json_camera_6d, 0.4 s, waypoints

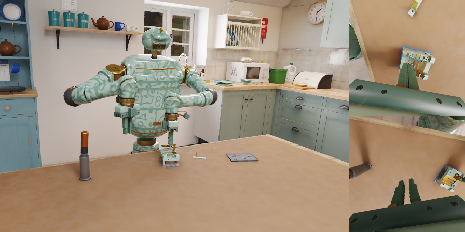R -215 69 1268, -4 97 22, 63 -15 76, 12. L -19 134 1402, -4 97 23, 20 23 -95, 0. Base. Camera 549, 4 -97 -23
{"right": {"position": [-0.215, 0.069, 1.268], "rotation": [-0.776, -0.175, 0.606, 0.629, -0.147, 0.763], "gripper": 0.012}, "left": {"position": [-0.019, 0.134, 1.402], "rotation": [0.978, -0.013, 0.207, 0.204, 0.230, -0.952], "gripper": 0.000}, "base": [0.000, 0.000, 0.000]}

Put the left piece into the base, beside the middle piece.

{"right": {"position": [-0.215, 0.069, 1.268], "rotation": [-0.776, -0.176, 0.606, 0.629, -0.148, 0.763], "gripper": 0.012}, "left": {"position": [-0.018, 0.139, 1.403], "rotation": [0.976, -0.017, 0.215, 0.213, 0.222, -0.951], "gripper": 0.000}, "base": [0.000, 0.000, 0.000]}
